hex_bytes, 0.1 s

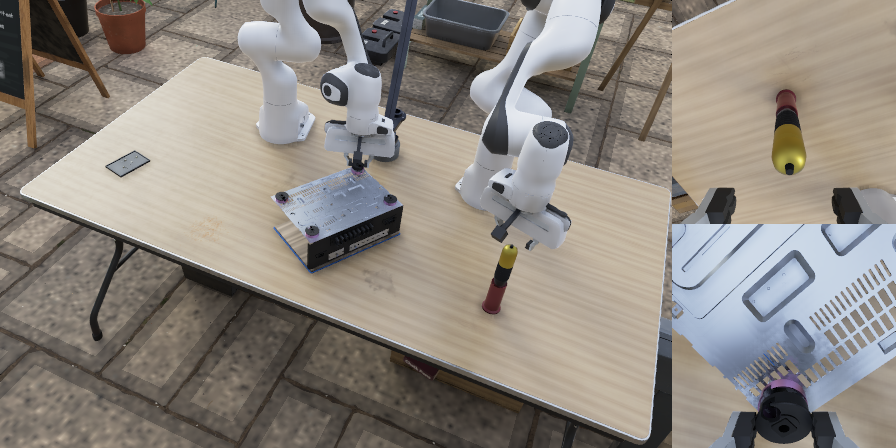R 116 1077 1436, -2 99 -13, -99 0 11, 36. L 455 947 1009, 1 100 1, -71 0 71, 64. Camera 1215, 3 68 73, 100 -5 0

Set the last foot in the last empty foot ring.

7FF7FF805800800800ACD800800800800800800328
